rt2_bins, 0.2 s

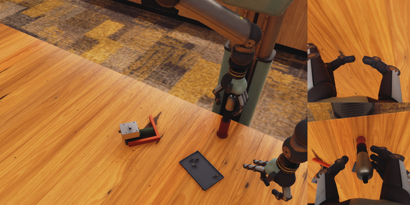R 308 59 925, 4 -2 -100, 1 100 -2, 55, tips 0 -36 145, 23 37 146, 0 37 147, -23 37 147. L 492 309 813, -3 -5 -100, 49 87 -6, 16, tips 0 18 129, 23 -101 131, 0 -16 130, -23 -102 129. Base. Camera 1121 245 1679, -61 -39 -69, -54 84 0

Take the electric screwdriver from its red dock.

0 128 128 114 128 128 128 160 128 120 129 128 130 129 128 130 129 128 130 129 128 128 128 128 128 128 223 128 128 128 128 128 128 128 128 128 128 128 128 128 128 128
